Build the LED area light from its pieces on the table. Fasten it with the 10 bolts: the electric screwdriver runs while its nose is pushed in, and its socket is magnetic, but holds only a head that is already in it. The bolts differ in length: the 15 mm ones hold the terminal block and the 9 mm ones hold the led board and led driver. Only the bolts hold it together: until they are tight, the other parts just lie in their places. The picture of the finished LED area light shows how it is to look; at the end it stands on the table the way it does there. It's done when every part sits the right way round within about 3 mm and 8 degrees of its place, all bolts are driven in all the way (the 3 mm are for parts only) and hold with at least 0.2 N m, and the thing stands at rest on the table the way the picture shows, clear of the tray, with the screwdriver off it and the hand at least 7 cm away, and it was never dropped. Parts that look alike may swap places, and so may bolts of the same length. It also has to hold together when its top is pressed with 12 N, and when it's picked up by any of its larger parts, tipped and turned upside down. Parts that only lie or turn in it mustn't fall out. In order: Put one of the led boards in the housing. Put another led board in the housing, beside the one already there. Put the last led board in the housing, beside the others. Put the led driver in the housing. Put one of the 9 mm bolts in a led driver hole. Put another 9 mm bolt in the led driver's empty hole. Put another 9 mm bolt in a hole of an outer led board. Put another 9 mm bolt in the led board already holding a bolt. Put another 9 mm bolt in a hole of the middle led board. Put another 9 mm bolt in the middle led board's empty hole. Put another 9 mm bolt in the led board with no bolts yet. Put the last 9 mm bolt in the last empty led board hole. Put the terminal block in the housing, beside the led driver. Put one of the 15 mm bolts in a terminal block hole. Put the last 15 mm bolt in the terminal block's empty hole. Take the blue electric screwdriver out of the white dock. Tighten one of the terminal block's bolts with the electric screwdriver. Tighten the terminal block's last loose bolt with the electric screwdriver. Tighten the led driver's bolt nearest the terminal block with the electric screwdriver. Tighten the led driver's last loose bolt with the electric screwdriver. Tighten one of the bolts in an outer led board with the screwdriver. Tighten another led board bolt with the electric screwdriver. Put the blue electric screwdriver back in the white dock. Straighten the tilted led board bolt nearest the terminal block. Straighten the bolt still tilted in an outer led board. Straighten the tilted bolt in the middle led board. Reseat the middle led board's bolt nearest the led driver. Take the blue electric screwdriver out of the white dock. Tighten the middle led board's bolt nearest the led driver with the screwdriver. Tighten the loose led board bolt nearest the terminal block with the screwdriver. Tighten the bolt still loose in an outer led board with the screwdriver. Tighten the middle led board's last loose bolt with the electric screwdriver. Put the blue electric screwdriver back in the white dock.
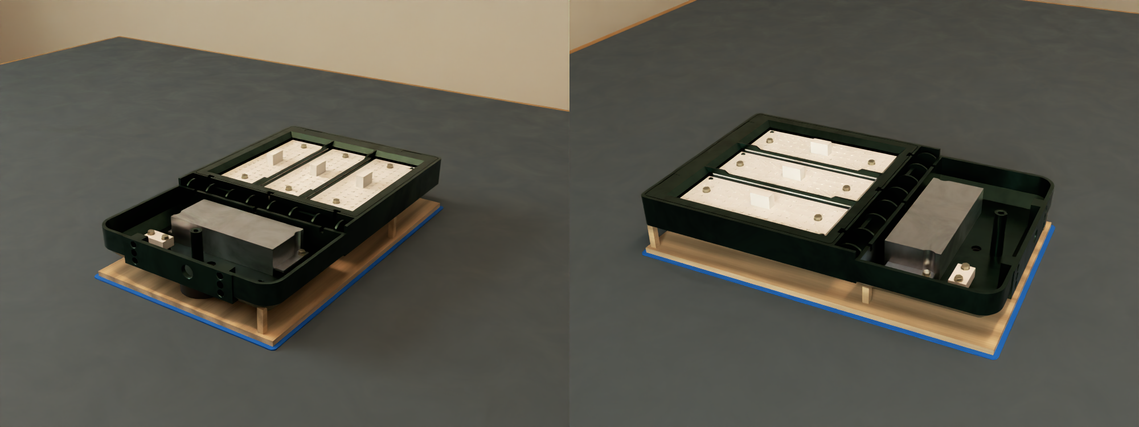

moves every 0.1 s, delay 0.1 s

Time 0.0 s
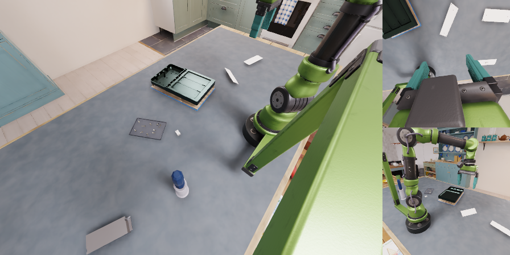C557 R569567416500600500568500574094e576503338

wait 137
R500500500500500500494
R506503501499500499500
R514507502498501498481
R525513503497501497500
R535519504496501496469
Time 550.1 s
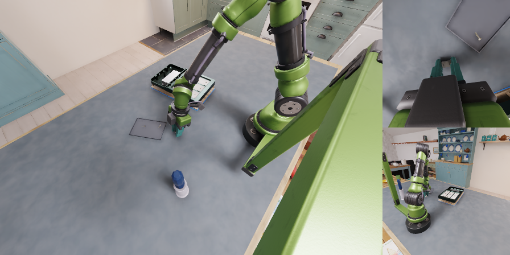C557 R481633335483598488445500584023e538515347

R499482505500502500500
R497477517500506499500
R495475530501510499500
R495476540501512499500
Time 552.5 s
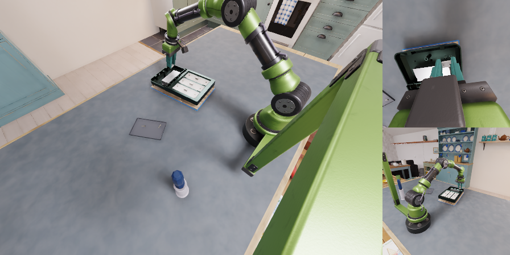C557 R470617438483598511555500584023e531537379

R499516501
R500509500
hold
R499500499
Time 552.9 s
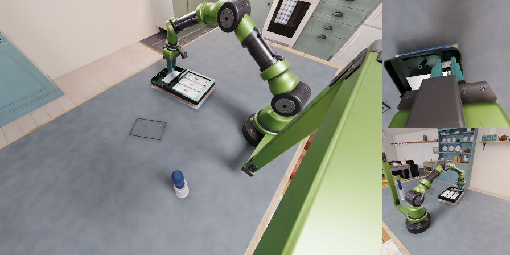C557 R469624440484598511556500583023e530540381

hold
hold
hold
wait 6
R500502500
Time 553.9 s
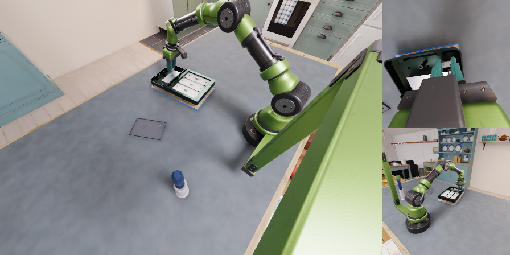C557 R469624439484598511556500583023e529540380

R500504500
R500506499499501500500
R500506499
R500504500500500500500
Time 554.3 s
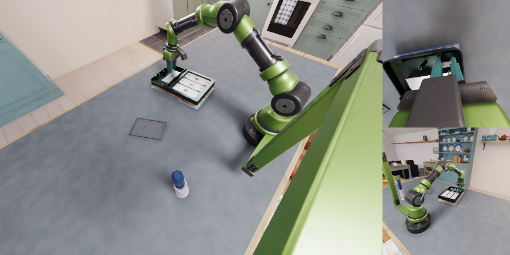C557 R469626439484598511556500583023e529541381

hold
hold
hold
hold
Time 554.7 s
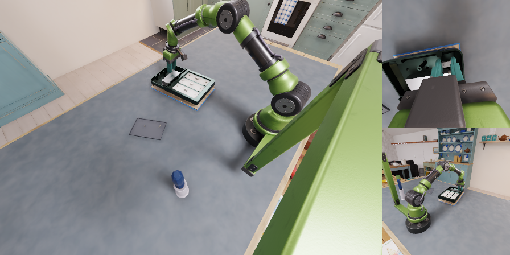C557 R469626439483598511556500583023e529541381

hold
R500501500500500500514
R500501500500500500505
hold
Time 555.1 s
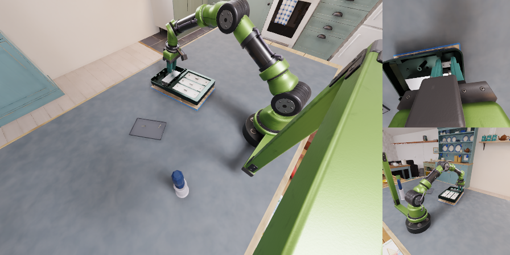C557 R469626439483598511556500583023e529541381

hold
hold
hold
hold
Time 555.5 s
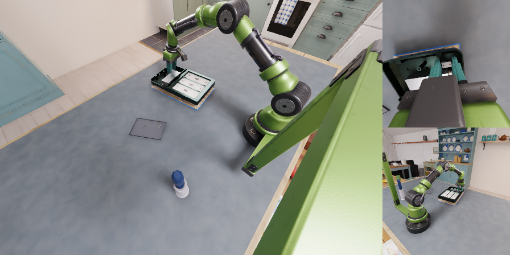C557 R469626439484598511556500583028e529541381

hold
hold
hold
hold
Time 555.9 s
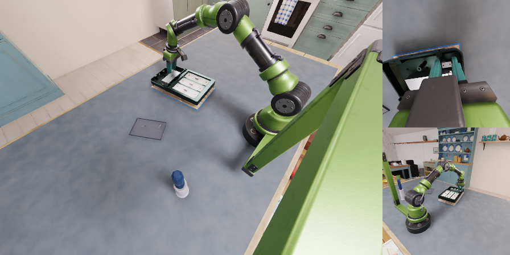C557 R469626439483598511556500583028e529541381

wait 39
R500496500
R500489500500500500503
R498481495500499500500
R496474487500498500494
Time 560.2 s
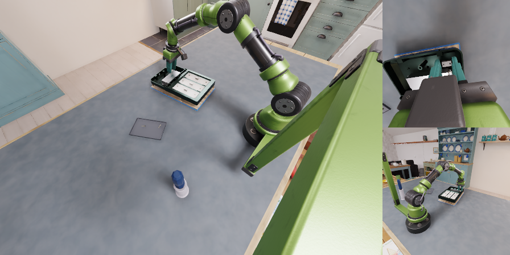C557 R469624439483598511556500583028e529541381

R491477475500497501500
R486485462500495501488
R483493453500493501500
R484496452500493501495
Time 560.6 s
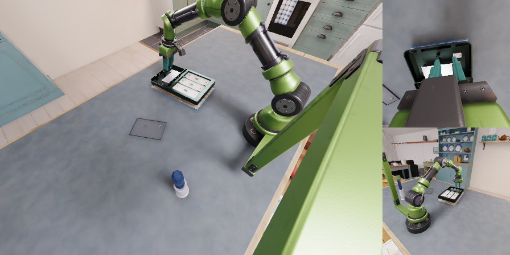C557 R465615429482598510552501585022e530533374

R484497451500494502500
R484498450500494502500
R484499451501493501500
R484500452501493501500
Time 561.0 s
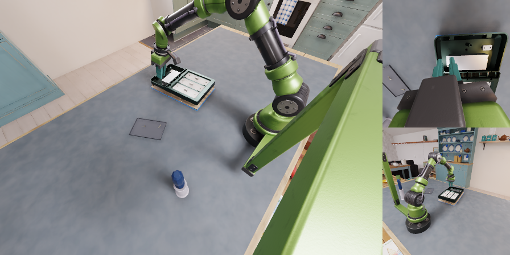C557 R458614408478597509543502590017e530526365

R484502452500494502500
R484503452500494502503
R484504451500493501500
R484504450501493501500
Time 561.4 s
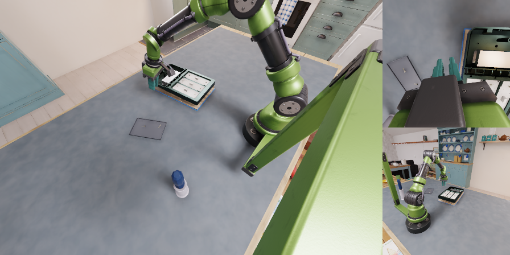C557 R451615387476597508534501594017e529524356

R485506450501494502500
R485507450500494502496
R484509451500493502500
R484511452501493502500
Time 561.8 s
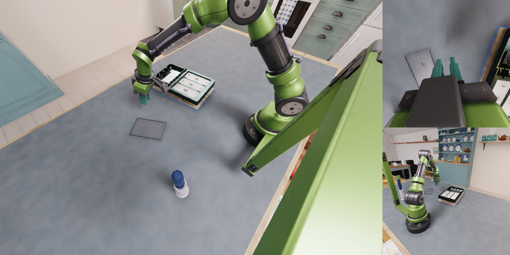C557 R444617366473596506525501597020e526524348

R486514459501495502506
R489516468500496501500
R494517480500497501500
R497516491
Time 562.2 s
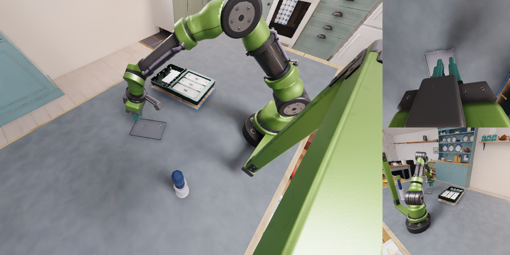C557 R437623348470595505517500599016e521527341

R500512498
R500505500
hold
hold
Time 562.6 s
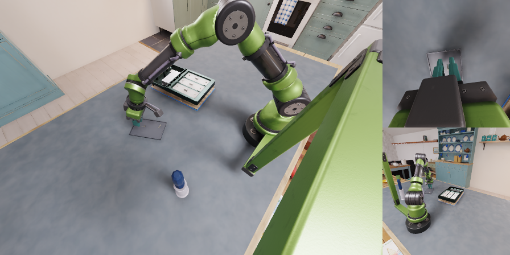C557 R437628346470595505516500599016e519529340

R500500500
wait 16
R501500500
R505502499
R509504499
R509506499
R506507499
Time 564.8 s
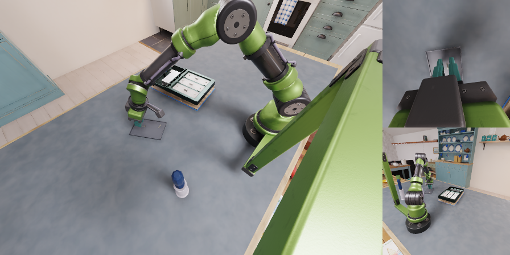C557 R439629345470595505516500599016e519528340

R503508499
R501508500
R500505500
R500502500
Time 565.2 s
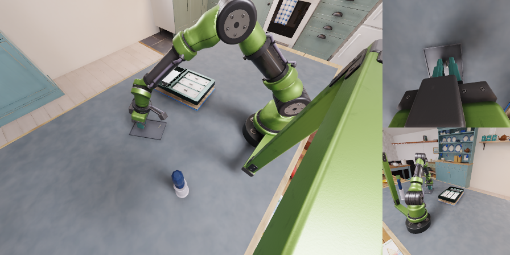C557 R440632345469595505516500599016e519529339

hold
R500500500500500500494
hold
R500500500500500500494
R500500500500500500495
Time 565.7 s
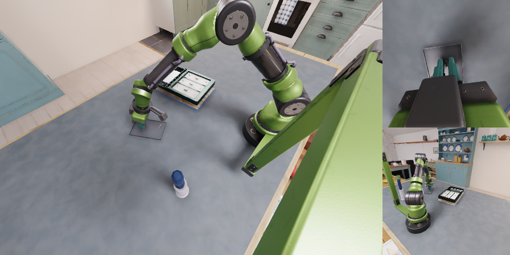C557 R440632345469595505516500599010e519529339

R500500500500500500497
hold
R500500500500500500497
hold
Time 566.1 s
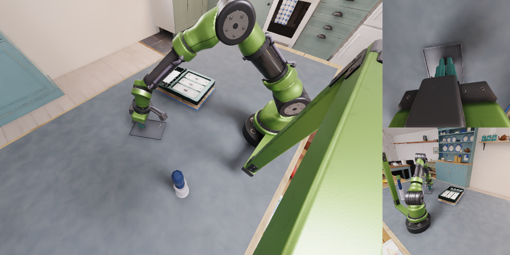C557 R440632345469595505516500599007e519529339

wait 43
R500498500
R500490499
R501481501500501500500
R504473509499507499500
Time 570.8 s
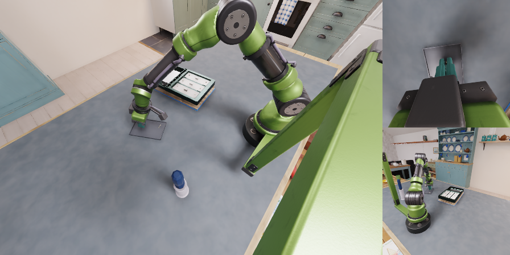C557 R440631345469595505516500599006e519528339

R507472520498514497500
R509479532496522496500
R511488541496528495500
R514492544496531495500
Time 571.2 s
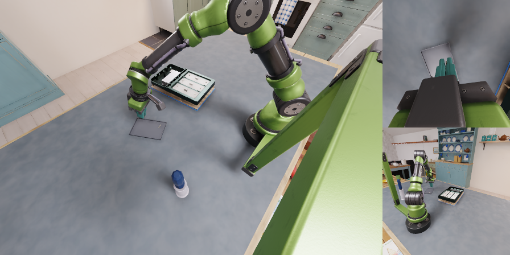C557 R443620353474596507535502594006e524524340

R515492544497531496500
R516492544498531496500
R516493544499531496500
R517494544500532497500
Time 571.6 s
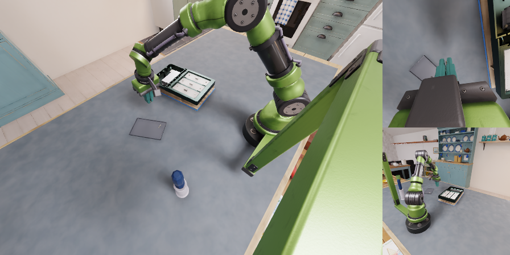C557 R450616372485598512573503568006e524524343

R517493543501532497500
R517494542502531498500
R517496542503531498500
R517497542503531498500
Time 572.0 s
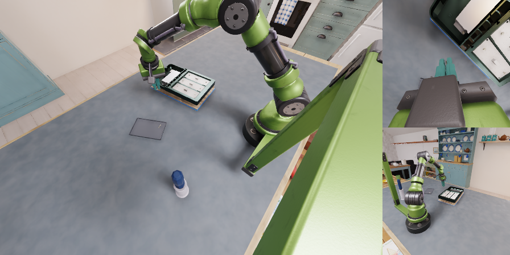C557 R457614390496598517596499527006e522526346

R517497542503531498500
R517497541505531499500
R516498539506531499500
R515499537506529500500
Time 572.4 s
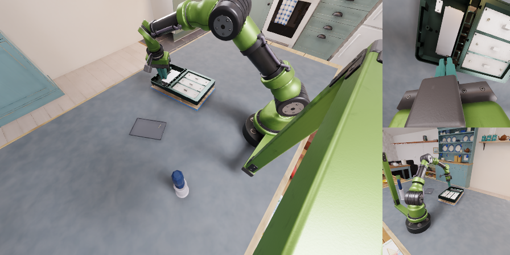C557 R465612408508597522598497480006e519532350

R513503534506525500500
R508512524505517500500
R504521513503509500500
R501520504
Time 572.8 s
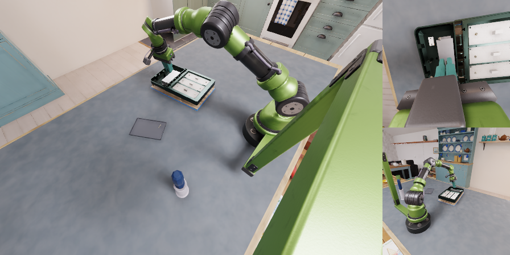C557 R471614422517595525584499446006e515539355

R501513501
R500508500500500500500
R500506499500500500507
R500504500
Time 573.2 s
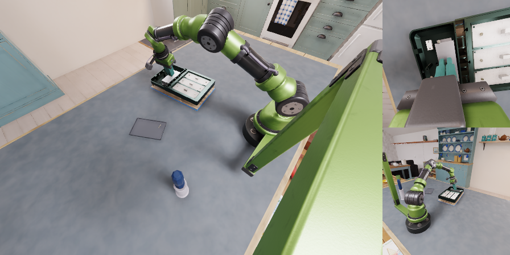C557 R471621423518595525583500444006e513542356

hold
R500501500
hold
hold
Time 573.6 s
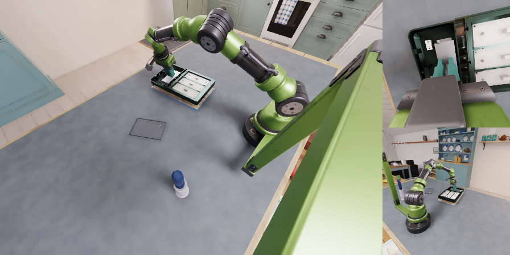C557 R471621423517595525583500444013e513542356

hold
hold
hold
hold
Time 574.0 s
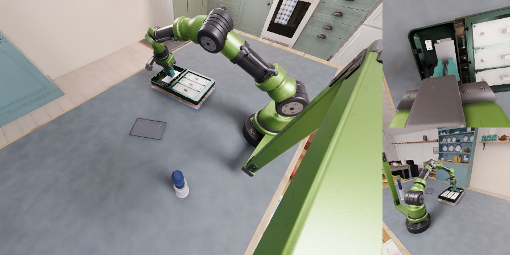C557 R471621423517595525583500444013e513542356

hold
hold
hold
hold
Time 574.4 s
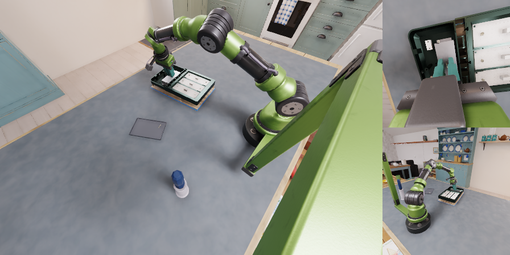C557 R471621423517595525583500444013e513542356

hold
hold
hold
hold
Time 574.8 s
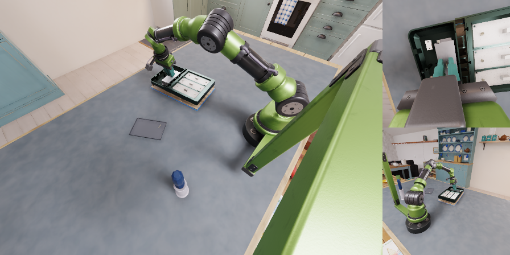C557 R471621423517595525583500444013e513542356

hold
hold
hold
hold
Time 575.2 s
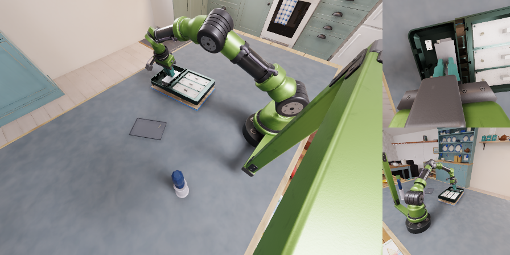C557 R471621423517595525583500444013e513542356

R500501500502500499500
R499500500506500496500
R499499499512500492500
R499498499518500488500
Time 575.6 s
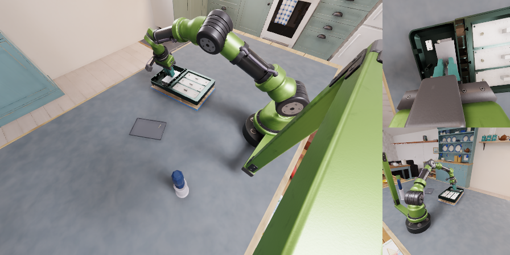C557 R471621423520594529583500444013e512543355

R499497499522500486500
R498497499524500484500
R498497499525500484500
R498498498525500484500
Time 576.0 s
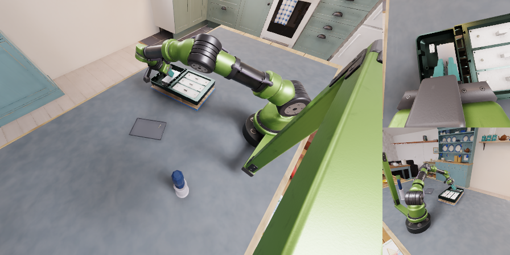C557 R470620423537575555583500444013e505552343

R499498498523500485500
R499499499519500487500
R500499499514500491500
R500500499508500494500
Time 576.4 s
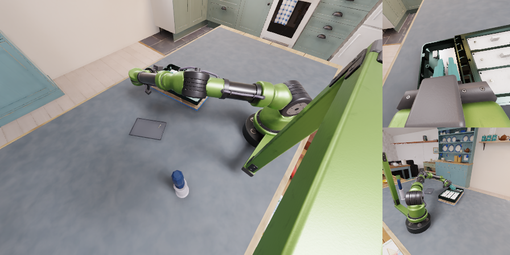C557 R470619422551541576583500444013e500572335

R501501500504500497500
R501501500503500498500
R500501500503500498500
R500501500502500498500
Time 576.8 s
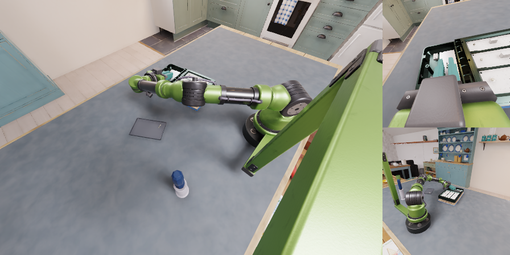C557 R470619422553533578583500444013e499574334

R500501500502500499487
hold
hold
hold
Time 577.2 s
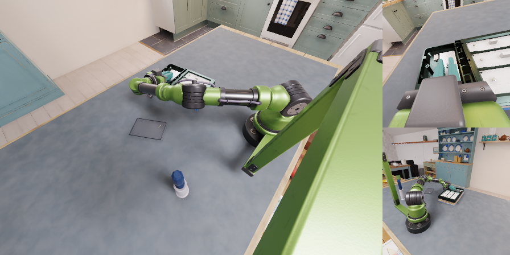C557 R470619422554529579583500444013e499576334

hold
hold
hold
hold
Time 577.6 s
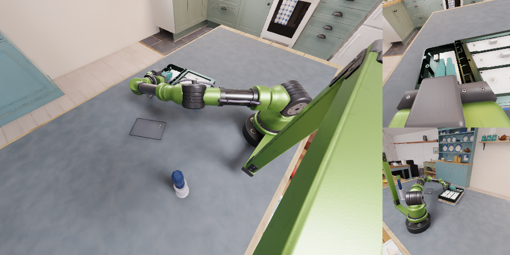C557 R470619422554529579583500444006e499576334

hold
hold
hold
hold
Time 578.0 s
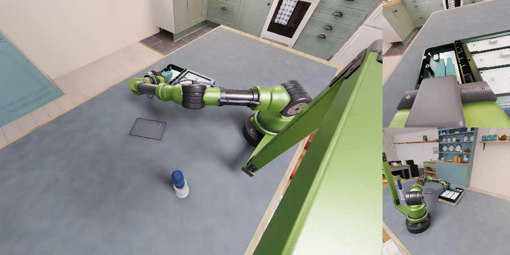C557 R470619422554529579583500444006e499576334

hold
hold
hold
hold
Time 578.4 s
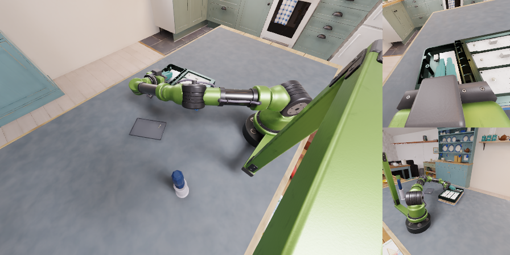C557 R470619422554529579583500444006e499576334

hold
hold
hold
hold
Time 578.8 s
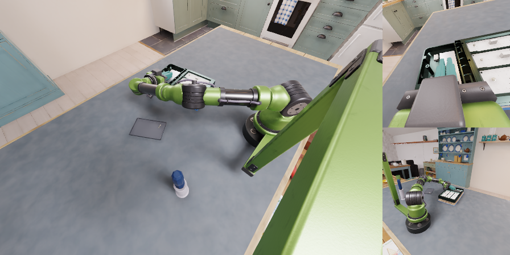C557 R470619422554529579583500444006e499576334

hold
hold
hold
hold
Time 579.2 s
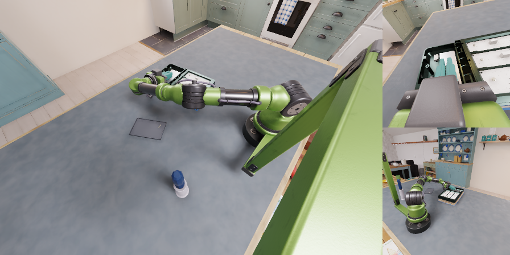C557 R470619422554529579583500444006e499576334

hold
hold
hold
hold
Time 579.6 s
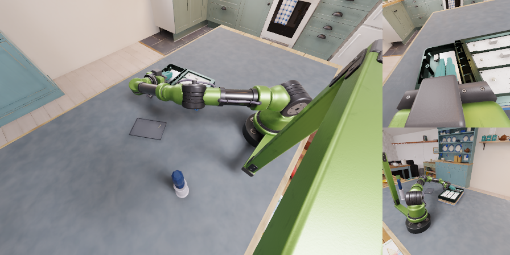C557 R470619422554529579583500444006e499576334

hold
hold
hold
hold
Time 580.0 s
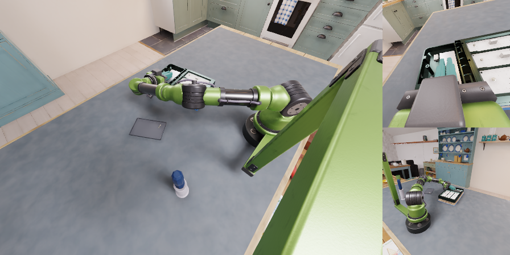C557 R470619422554529579583500444006e499576334

hold
hold
hold
hold
